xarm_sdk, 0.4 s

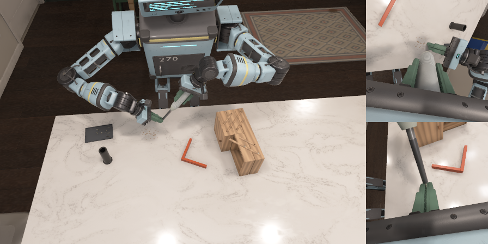R 397 -115 171, 1 73 -69, 100 0 0, 2. L 398 -14 307, 0 -55 -84, 1 -84 55, 32. Base. Camera 1159 -60 1166, -60 4 -80, 8 100 -1
right.set_servo_cartesian([397.1, -114.5, 171.4, 179.7, -46.5, 90.0])
right.set_gripper_position(12)
left.set_servo_cartesian([397.9, -14.2, 306.7, 147.0, 0.1, 0.5])
left.set_gripper_position(250)
base.move(0.0, 0.0, 0.0)

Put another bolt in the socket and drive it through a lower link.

right.set_servo_cartesian([397.0, -118.0, 168.0, 179.6, -47.1, 90.1])
right.set_gripper_position(0)
left.set_servo_cartesian([397.7, -15.8, 304.5, 146.9, -0.1, 0.6])
left.set_gripper_position(9)
base.move(-0.1, -0.1, 0.0)
